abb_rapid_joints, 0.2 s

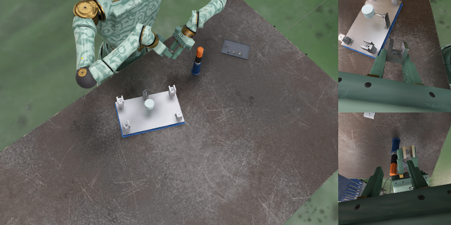R joints 96 40 -70 132 113 -90 29, 398 -39 282, 20 50 -84, -98 5 -20, 48. L joints 61 40 -57 130 -125 80 -55, 386 21 189, 3 -70 -71, -94 22 -26, 31. Torso joints 270. Base. Camera 1129 -754 1795, -29 31 -90, 65 76 6
T_ROB_R: MoveAbsJ [96.2,40.1,-69.9,132.2,112.6,-89.7,29.3], vmax, fine, tool0;
T_ROB_R: g_MoveTo 47.7;
T_ROB_L: MoveAbsJ [60.8,40.4,-56.8,130.0,-125.1,79.9,-55.1], vmax, fine, tool0;
T_ROB_L: g_MoveTo 30.7;
Set_torso [269.7];
Set_base [0.0,0.0,0.0];

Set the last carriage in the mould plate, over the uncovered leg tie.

T_ROB_R: MoveAbsJ [96.1,40.1,-70.0,132.2,112.4,-89.7,29.3], vmax, fine, tool0;
T_ROB_L: MoveAbsJ [55.7,36.6,-49.0,127.2,-120.6,74.1,-51.4], vmax, fine, tool0;
T_ROB_L: g_MoveTo 20.6;
